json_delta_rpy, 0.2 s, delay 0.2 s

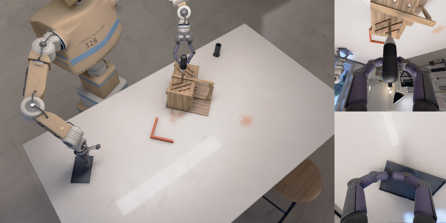R 336 -490 777, -9 9 -99, 71 -69 -13, 8, tips 0 -12 130, 0 12 130. L 554 114 1091, 33 -50 -80, 83 56 -1, 28, tips 0 22 145, 0 -23 146. Base. Camera 996 -780 2135, -28 47 -84, 85 52 0

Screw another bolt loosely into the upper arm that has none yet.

{"left": {"position": {"x": -0.4, "y": 0.4, "z": 1.7}, "grip": 0.10}}
